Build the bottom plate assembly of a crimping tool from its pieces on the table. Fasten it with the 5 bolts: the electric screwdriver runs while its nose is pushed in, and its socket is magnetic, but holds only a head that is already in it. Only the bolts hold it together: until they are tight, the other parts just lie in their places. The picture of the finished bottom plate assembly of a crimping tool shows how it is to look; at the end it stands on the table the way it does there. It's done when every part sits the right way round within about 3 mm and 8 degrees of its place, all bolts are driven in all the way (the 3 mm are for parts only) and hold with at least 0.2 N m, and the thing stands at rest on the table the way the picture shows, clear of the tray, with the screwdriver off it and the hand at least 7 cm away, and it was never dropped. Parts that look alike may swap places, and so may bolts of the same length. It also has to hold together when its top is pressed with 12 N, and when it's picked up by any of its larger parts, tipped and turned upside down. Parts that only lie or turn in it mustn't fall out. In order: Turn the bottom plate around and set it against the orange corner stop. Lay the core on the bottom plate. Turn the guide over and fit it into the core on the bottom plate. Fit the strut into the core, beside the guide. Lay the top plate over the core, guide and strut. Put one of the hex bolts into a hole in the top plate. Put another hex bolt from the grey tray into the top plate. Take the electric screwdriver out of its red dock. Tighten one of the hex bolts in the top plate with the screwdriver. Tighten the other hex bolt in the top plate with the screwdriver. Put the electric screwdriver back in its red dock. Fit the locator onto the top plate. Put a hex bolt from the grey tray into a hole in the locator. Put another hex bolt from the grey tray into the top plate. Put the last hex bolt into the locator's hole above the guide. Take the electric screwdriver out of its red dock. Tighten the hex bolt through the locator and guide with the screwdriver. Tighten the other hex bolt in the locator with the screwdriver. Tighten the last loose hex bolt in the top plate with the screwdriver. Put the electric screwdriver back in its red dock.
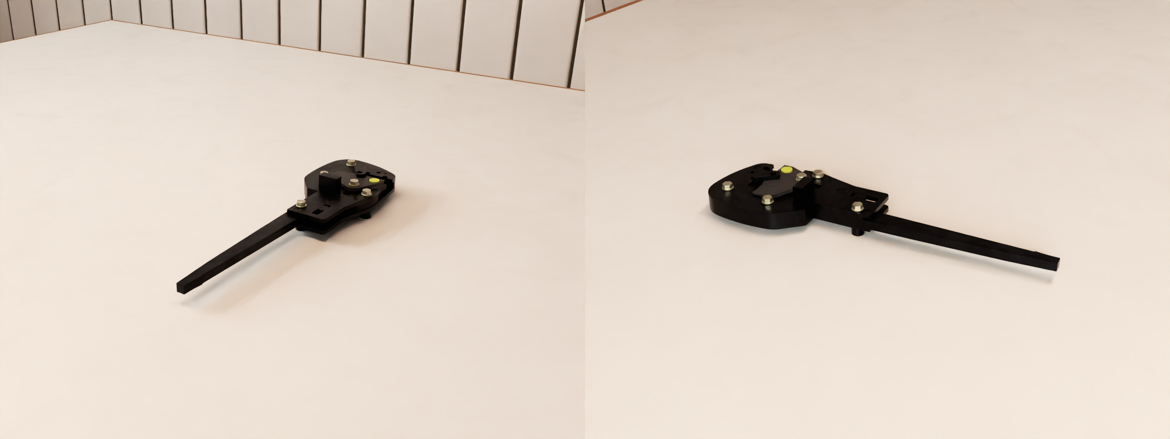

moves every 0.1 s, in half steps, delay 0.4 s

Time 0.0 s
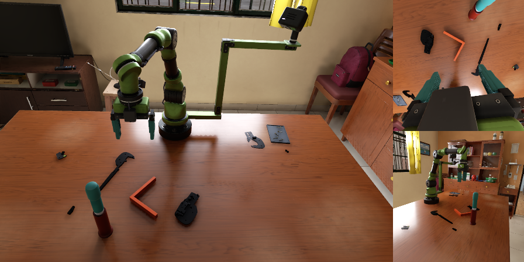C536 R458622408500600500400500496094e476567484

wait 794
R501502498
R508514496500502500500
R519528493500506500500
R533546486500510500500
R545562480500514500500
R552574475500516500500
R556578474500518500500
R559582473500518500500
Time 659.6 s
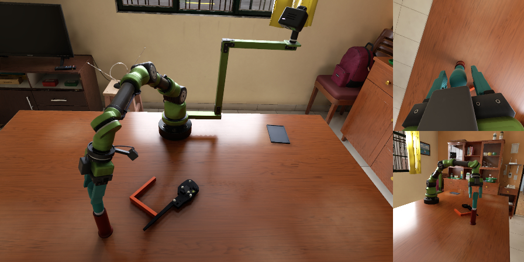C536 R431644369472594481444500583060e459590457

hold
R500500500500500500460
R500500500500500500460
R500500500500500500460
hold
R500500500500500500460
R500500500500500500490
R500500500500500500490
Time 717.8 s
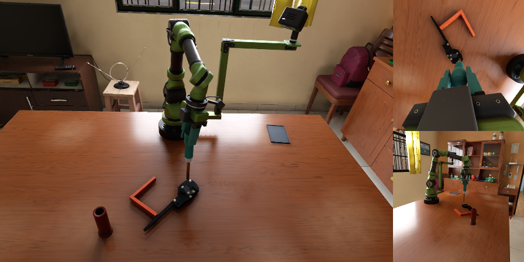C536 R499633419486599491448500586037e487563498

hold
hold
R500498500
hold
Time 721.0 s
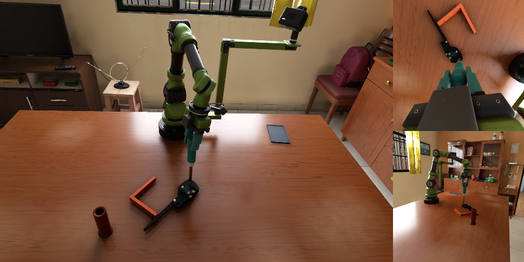C536 R502639420486599493448499585037e488564496

R499512502
hold
hold
hold
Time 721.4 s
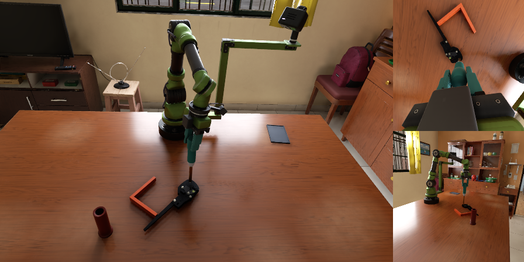C536 R502640420486599493448499586037e488564496

hold
hold
hold
R500510500
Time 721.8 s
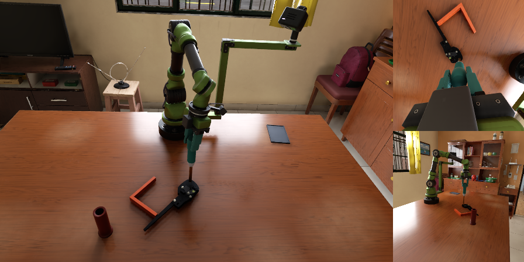C536 R502640420486599492448499586037e488564496

R500512500
hold
hold
hold
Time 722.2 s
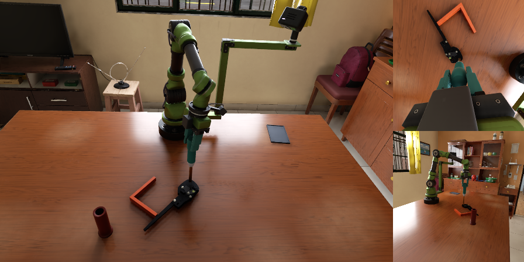C536 R502640420486599492448499586037e488564496

hold
hold
hold
R499512502
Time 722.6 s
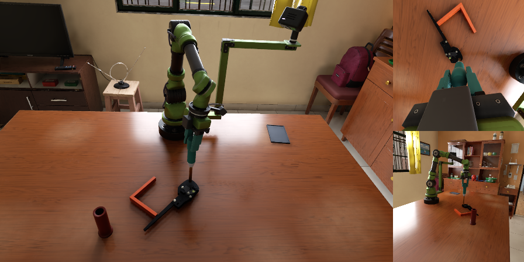C536 R502640420486599493448499586037e488564496

hold
hold
hold
hold
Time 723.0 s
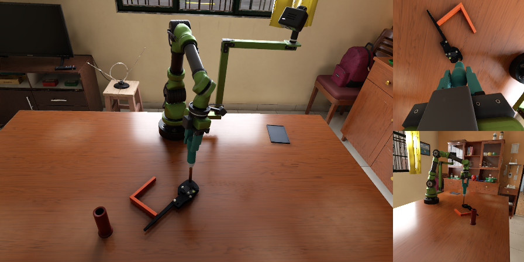C536 R502640420486599493448499586037e488564496

hold
hold
R502510501
hold
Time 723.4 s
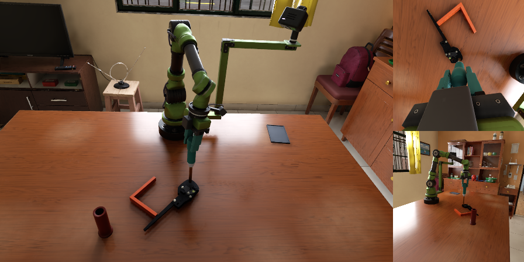C536 R502640420486599493448499586037e488564496

R500512500
hold
hold
hold
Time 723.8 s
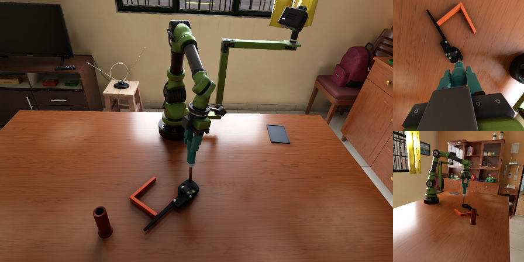C536 R502641420486599493448499586037e488564496

hold
hold
hold
hold
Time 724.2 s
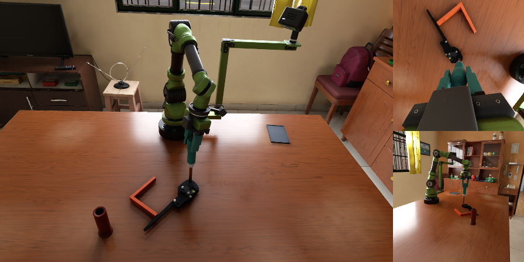C536 R502641420486599493448499585037e488564496

hold
hold
hold
hold
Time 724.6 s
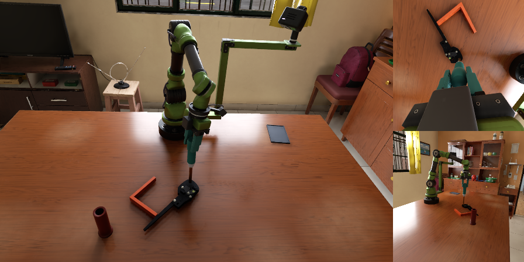C536 R502641420486599493448499585037e488564496

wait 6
R500508503498500499500
R499504504
R500502503498498499500
R499502502498494499500
R500500500498490499500
R500500500
R502502501500508500500
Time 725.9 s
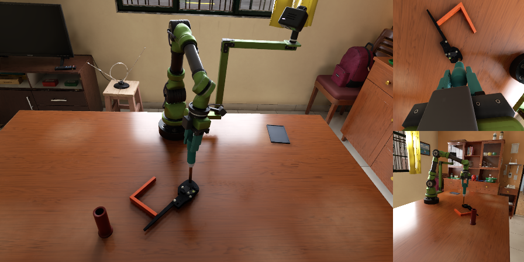C536 R502641420486599492448499585037e487564497

R502502501500512500500
R500500500500498500500
R498500499500490500500
R500500500500502500500
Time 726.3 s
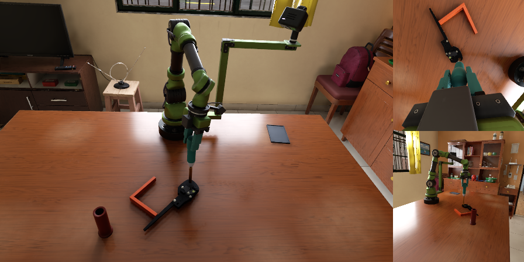C536 R501640420487599491444500583037e487563498

R500498500500510500500
R501498498500498500500
R501496498500492500500
R502496501498502499500
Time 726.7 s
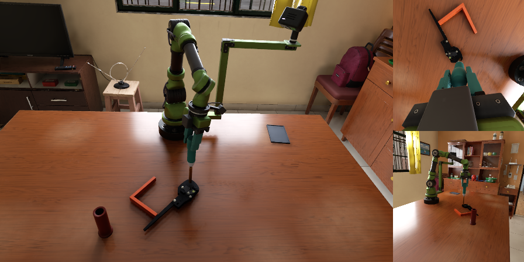C536 R502640420487599491445500583037e487563498

R502496501498508499500
R501494498500498500500
R501494498500492500500
R500494500498502499500
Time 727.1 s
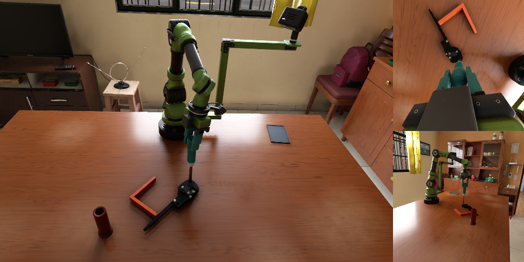C536 R502640420486599491445500584037e487563498

R500494500498508499500
R500494500498498499500
R500494500500492500500
R500496500500502500500
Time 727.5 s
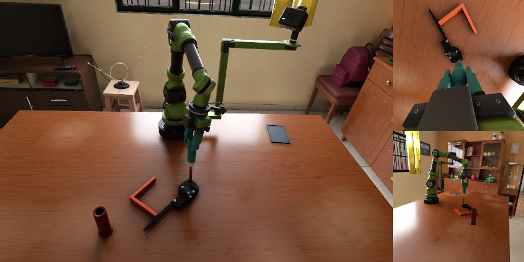C536 R502639420486599491445500584037e487563498

R500496500500512500500
R499498502500510500500
hold
R500498500
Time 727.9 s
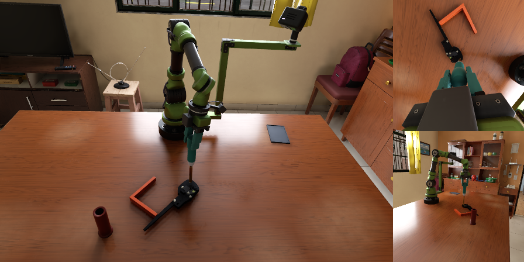C536 R502639420486599491445500584037e487563498

hold
hold
hold
hold
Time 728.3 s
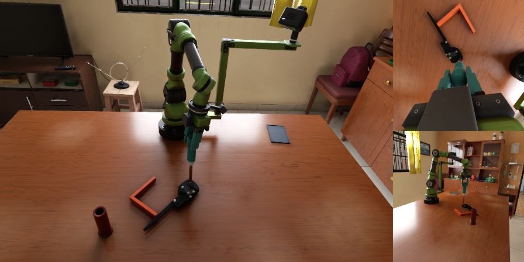C536 R502638421486599492450500587037e487563498

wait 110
R500494500
R500480500
R497464497
R488452490499500502500
R474450478496500505500
R454458464495498509500
R438468453494498510500
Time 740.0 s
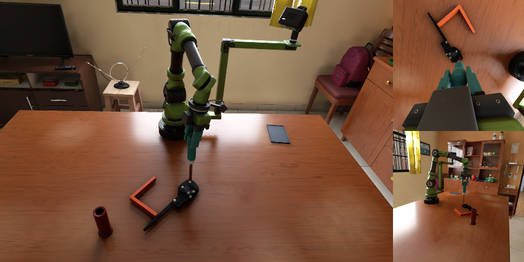C536 R501635420486599492450500587037e487563498

R428470445493498512500
R424468442493496512500
R421468442493496512500
R420466443491496514500
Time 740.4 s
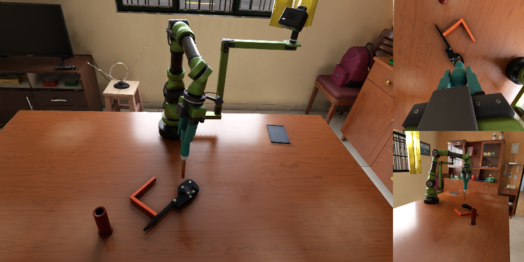C536 R492626413481597488449500586037e487564496

R419466441491496514500
R421466439491498514500
R422468440491498514500
R428470443491496514500
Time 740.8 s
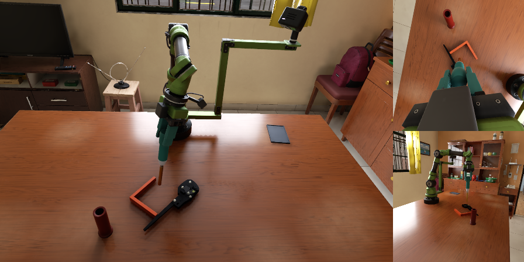C536 R475619401472595483447500585037e486566489

R431476448493496512500
R439486454492498509500
R454508464495498506500
R471524476496500505500
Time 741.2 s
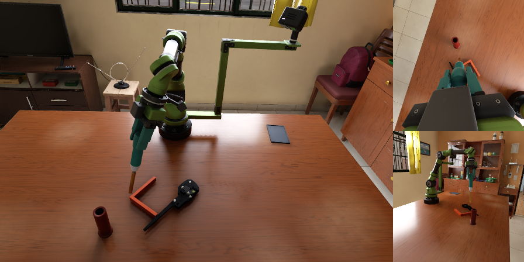C536 R461613389465591477445500584037e485568481

R485524487
R494516495
hold
hold
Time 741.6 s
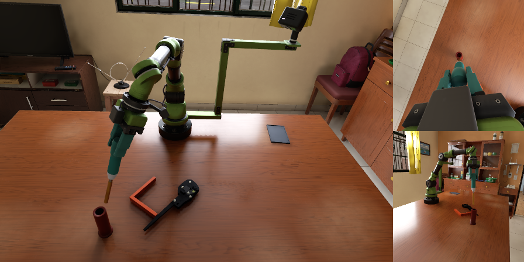C536 R449613381460588473444500583037e483573473

hold
hold
hold
hold
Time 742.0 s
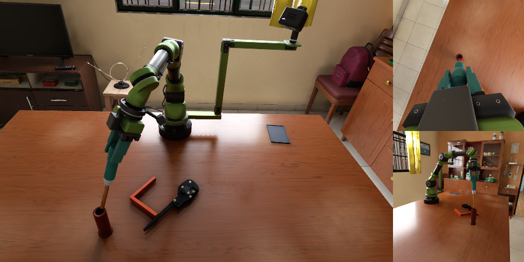C536 R447616379459587473444500583037e482573472

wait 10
R500500500
R497506497
R494514495
R492520494
R494522495
R491522495
R491522495500498500500
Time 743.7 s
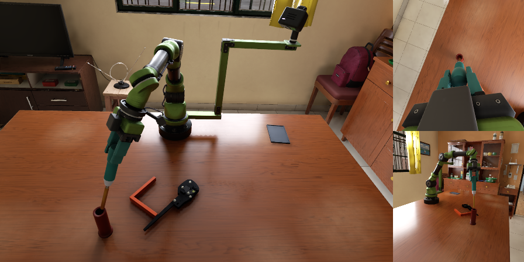C536 R447617379460587473444500583037e482573472

R491522495
R490522494
R485518490
R479514485
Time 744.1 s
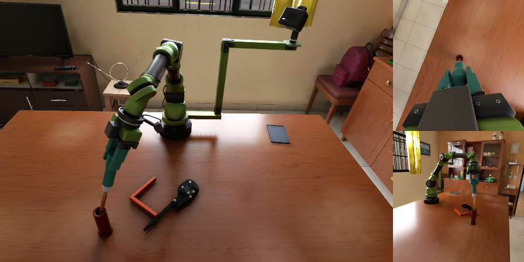C536 R445623378460587473444500583037e481574470

R473508480
R467508477
R467510477e484514484
R465510479
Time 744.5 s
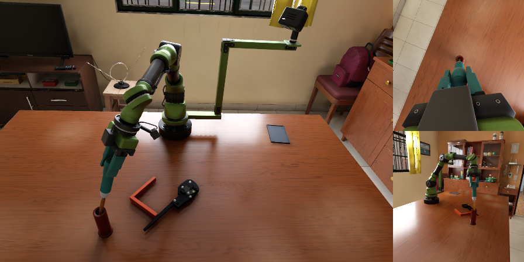C536 R443628376462589474443500582037e480576467

R465514479
R465514479
R468514479
R470512480
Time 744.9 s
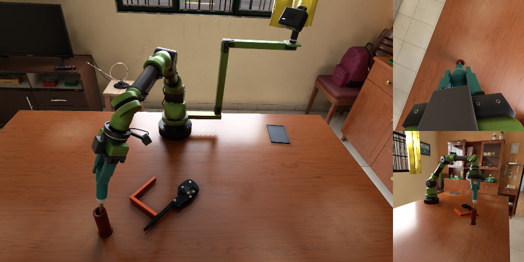C536 R437631372462589474444500583037e477579463

R476510485
R485508490
R496502499
R503498505
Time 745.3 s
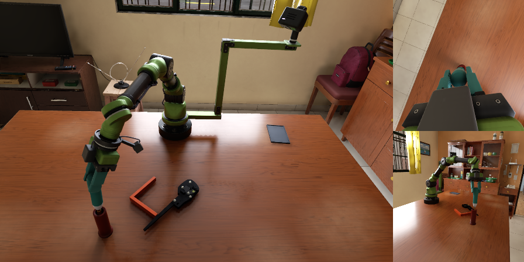C536 R431635368462589474444500583037e473584458

hold
hold
hold
hold
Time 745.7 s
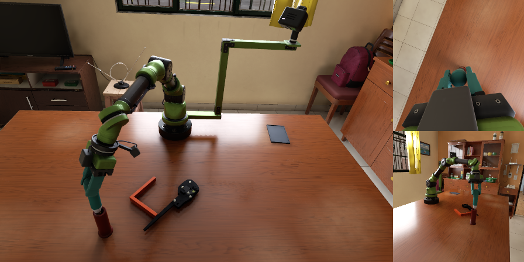C536 R431637368462589474443500582037e472585458

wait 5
R500498500
hold
hold
hold
hold
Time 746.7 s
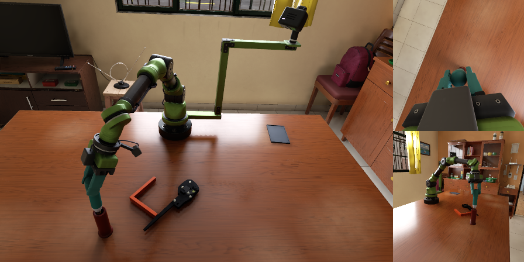C536 R431637368461588473444500583037e473584459

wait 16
R500498500
R502500501
R502504501
R502508501
R500508500
R500506500
R500508500
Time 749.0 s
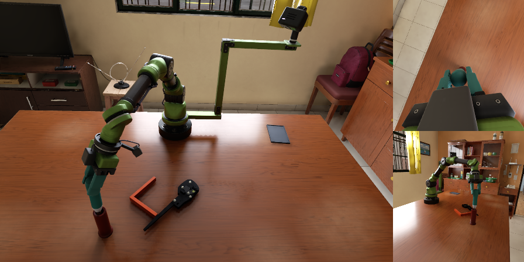C536 R431637368460588473444500583037e474583459

R500508500
R500508500
R500506500
R498506499
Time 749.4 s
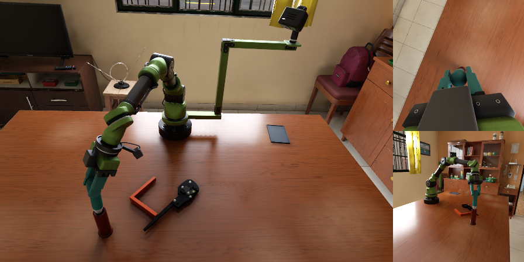C536 R431639369460588473444500583037e474583459

R498506499
R500508500
R500508500
hold
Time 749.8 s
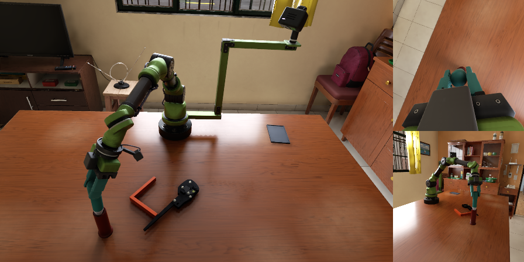C536 R431641369460587473444500583037e474583459

R500498500
hold
hold
hold
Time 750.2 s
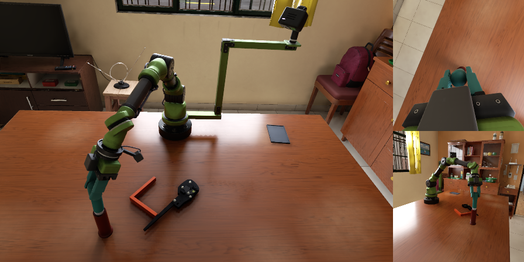C536 R432642369460587473444500583037e474583459

hold
hold
hold
hold
R498500499500500500521
hold
R497500500499500502500
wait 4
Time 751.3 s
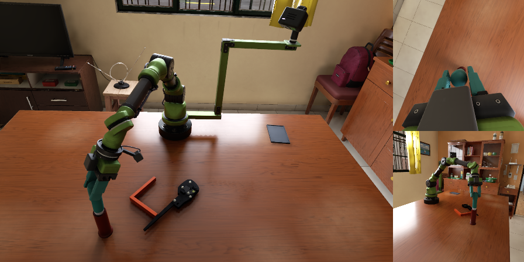C536 R431642369460587472444500583058e474583459

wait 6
R504498501500500500504
R512496507
R523490516500500500510
R538486526
R548484533500500500516
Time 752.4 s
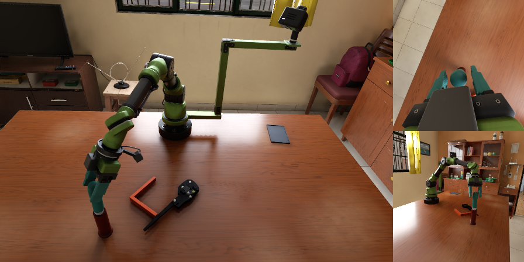C536 R431642369460587472444500583058e474583459

R551482535
R548482533500502500504
R542486527
R535490521503500500500
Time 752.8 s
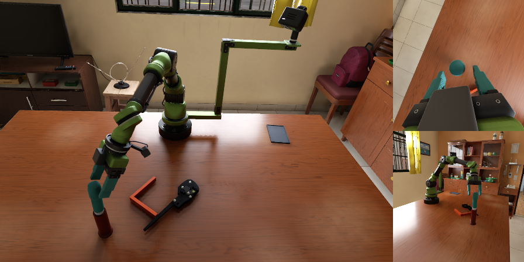C536 R439639374460587472443500582075e478578465

R524494515
R514496509
R506498505
R502500501500500500504
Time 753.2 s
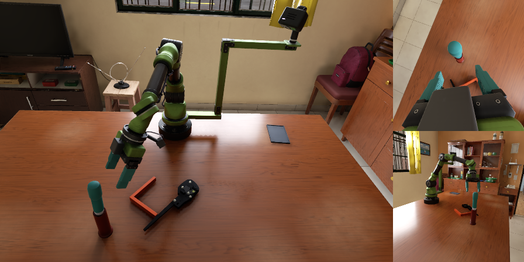C536 R448636380459587472444500583079e482573472

hold
hold
hold
R500500500500500500497
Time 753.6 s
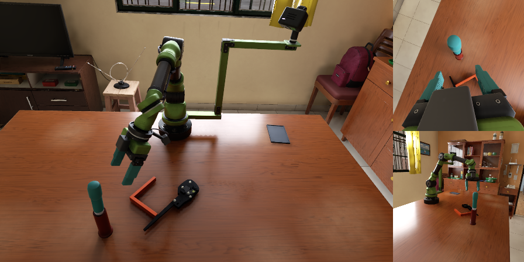C536 R450636381459587473444500583079e483572473

hold
hold
hold
hold
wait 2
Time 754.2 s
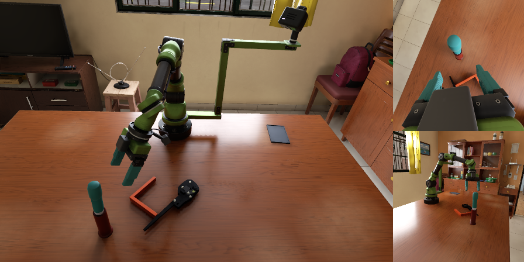C536 R450636381459587473444499583083e483573473

hold
hold
hold
hold
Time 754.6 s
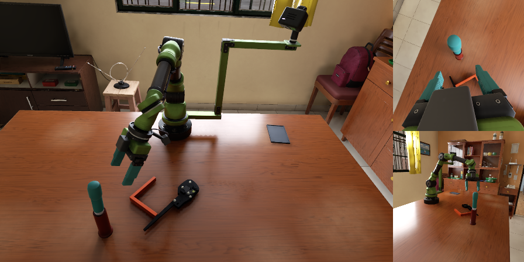C536 R450636381459587473444499583080e483573473

hold
hold
hold
hold
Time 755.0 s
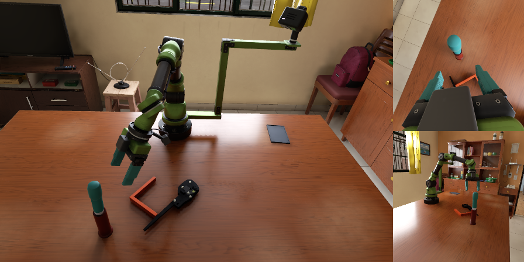C536 R450636381459587473444499583080e483573473

done
